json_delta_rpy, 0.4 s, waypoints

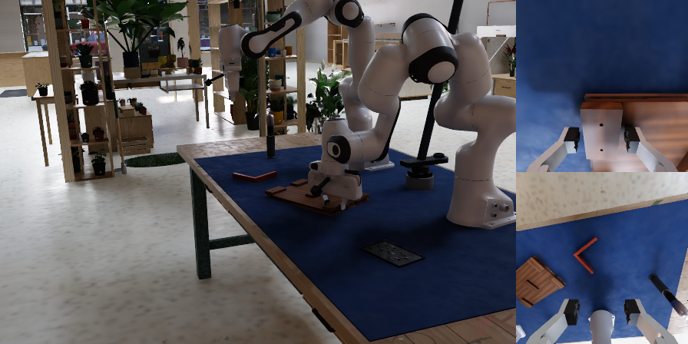R 591 -454 330, 0 0 -100, -17 -99 0, 50. L 416 125 29, 1 -1 -100, 43 -90 2, 50. Camera 1180 1678 610, -30 -92 -26, -95 32 -3

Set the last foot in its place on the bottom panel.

{"right": {"position": {"x": 0.0, "y": 0.1, "z": 0.0}}, "left": {"position": {"x": -0.6, "y": 0.0, "z": 0.0}, "rotation": {"roll": -0.9, "pitch": 0.0, "yaw": 0.0}, "grip": 0.52}}
